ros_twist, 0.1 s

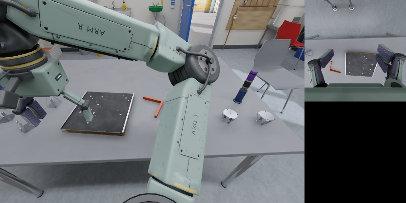R 465 204 302, 0 0 -100, 3 100 0, 112. Base. Camera 240 -3 556, 74 -3 -67, -4 -100 0

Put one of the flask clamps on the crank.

twist: {linear: {x: 0.133, y: -0.176, z: -0.055}, angular: {x: 0.01, y: 0.00, z: -0.12}}
gripper: {position: 0.108}
cmd_vel: {linear: {x: 0.000, y: 0.000}, angular: {z: 0.00}}
